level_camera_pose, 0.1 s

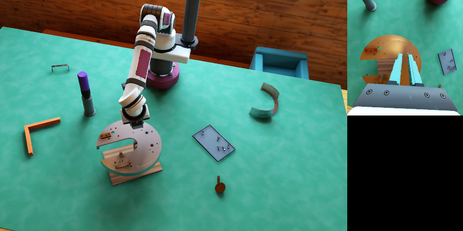R -60 877 668, 1 93 38, 96 -11 24, 16. Camera 1042, 6 77 63, 100 -7 0
R485719417501593538596489524016

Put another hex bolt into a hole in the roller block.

R498722420506587548598485515016
